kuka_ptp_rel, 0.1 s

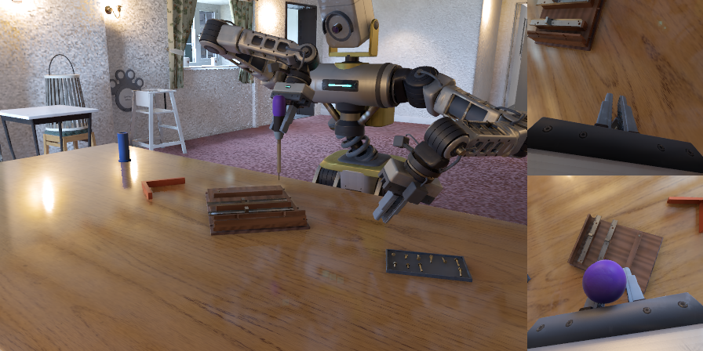R joints 120 21 -95 131 88 -91 120, 342 -54 966, 50 -9 -86, -19 -98 0, 29. L joints 50 61 -45 87 102 -87 64, 455 295 827, -1 -54 -84, -71 60 -37, 11. Torso joints 312. Base. Camera 1312 636 1151, -77 -59 -26, -61 79 0

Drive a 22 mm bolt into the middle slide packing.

R: PTP_REL {A1 -0.32, A2 0.30, A3 -0.42, A4 0.68, A5 -0.60, A6 0.16, A7 0.43}
R: GRIP(0.0)
L: PTP_REL {A1 2.14, A2 -0.65, A3 -1.53, A4 -1.84, A5 -4.85, A6 -2.43, A7 -5.72}
